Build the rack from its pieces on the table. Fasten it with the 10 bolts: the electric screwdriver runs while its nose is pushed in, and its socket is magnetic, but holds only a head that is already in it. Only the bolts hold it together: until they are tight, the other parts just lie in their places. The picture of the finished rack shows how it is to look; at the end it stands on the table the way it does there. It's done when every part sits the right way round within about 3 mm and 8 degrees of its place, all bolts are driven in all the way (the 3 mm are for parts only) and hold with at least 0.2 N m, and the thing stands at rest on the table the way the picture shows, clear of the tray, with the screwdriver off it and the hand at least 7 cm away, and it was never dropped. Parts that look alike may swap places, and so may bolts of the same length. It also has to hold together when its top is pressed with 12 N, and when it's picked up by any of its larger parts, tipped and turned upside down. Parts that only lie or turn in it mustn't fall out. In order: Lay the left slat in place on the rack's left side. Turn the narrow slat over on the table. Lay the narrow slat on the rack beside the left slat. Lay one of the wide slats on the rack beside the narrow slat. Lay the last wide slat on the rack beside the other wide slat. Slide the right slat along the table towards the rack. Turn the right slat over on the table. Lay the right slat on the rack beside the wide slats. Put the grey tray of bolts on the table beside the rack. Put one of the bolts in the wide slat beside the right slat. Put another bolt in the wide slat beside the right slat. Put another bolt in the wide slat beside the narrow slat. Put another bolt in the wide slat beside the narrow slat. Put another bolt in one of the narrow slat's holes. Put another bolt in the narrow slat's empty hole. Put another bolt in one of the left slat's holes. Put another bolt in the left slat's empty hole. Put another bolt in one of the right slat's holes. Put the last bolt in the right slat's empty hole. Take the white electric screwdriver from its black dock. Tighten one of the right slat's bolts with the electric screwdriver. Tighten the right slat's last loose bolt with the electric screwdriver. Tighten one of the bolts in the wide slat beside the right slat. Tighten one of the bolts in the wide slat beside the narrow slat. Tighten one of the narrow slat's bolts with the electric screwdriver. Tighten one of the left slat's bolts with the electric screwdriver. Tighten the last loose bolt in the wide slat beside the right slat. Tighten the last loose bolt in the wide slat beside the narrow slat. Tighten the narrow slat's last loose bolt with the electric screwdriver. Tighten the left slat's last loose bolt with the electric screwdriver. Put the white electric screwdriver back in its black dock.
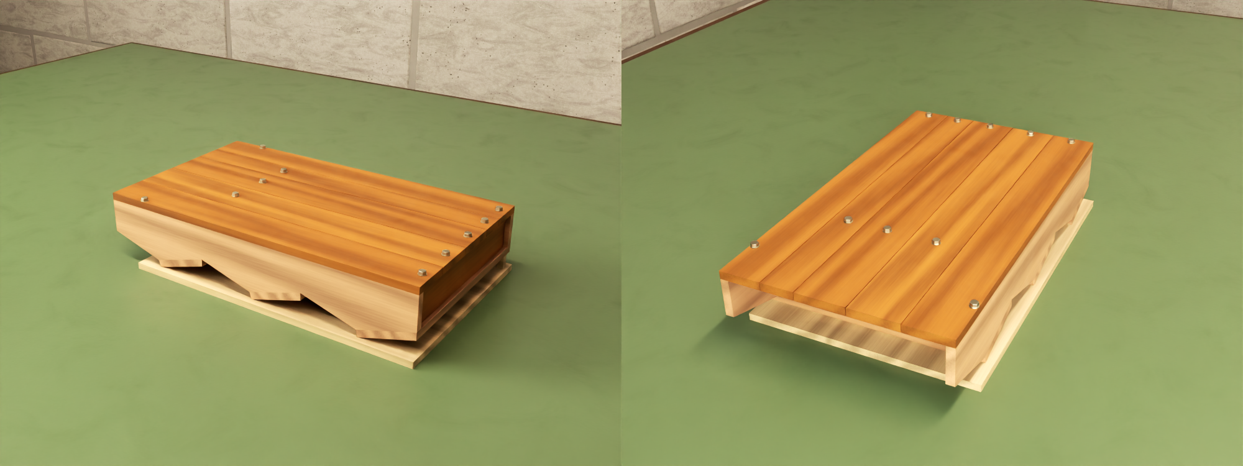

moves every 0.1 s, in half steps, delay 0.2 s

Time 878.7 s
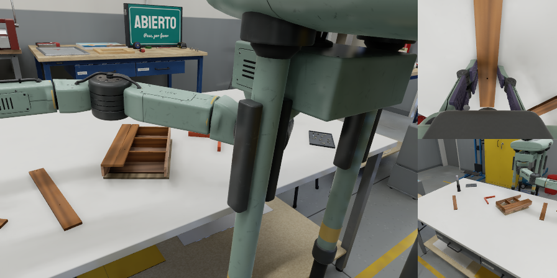C523 R363607379500600500505500600038e445545417

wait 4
R500498502
R500484502
R505470506500502500500
R521460518500512502500
R537458533498522502500e528470569
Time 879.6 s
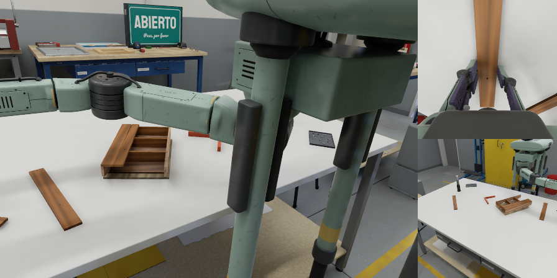C523 R363604380500600500506500600038e445544418

R558464549496528502500
R573472561496532502500
R580478567496536502500e565476606
R582480571496536500500
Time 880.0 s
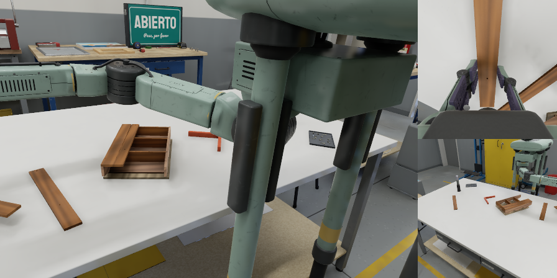C523 R374596390497600499525502597038e454539437

R582484575496538500500
R580484573496538500500e579482583
R582486571496538502500
R582484567498538502500e588480568
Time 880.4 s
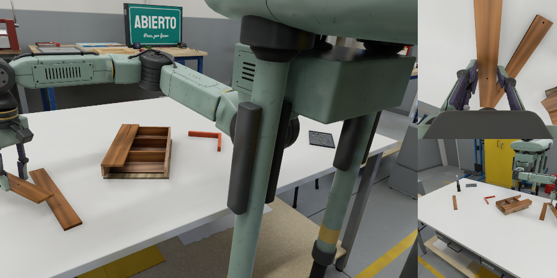C523 R393592406495600497553505585038e470534456

R584484570498538502500
R582482571496538500500e596482555
R584484572496540500500
R580488567496538502500
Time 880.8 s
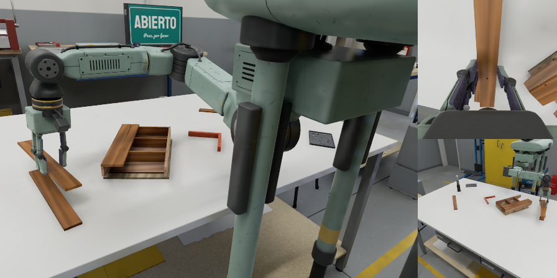C523 R409589419492600497571508570038e490531470

R580486567498538502500e607488535
R580486567496538502500
R582486569496538502500e611488522
R580488567496536502500
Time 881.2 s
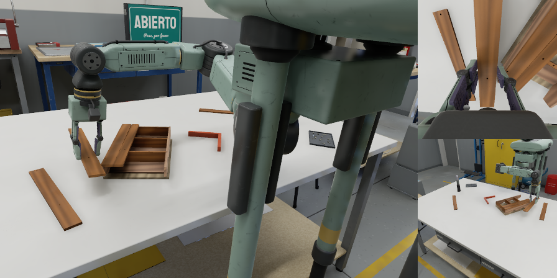C523 R426587434489599497588511547038e512529478

R578488569498536500500
R578492571498536500500e606498501
R569502564498534502500
R554516549498528502500
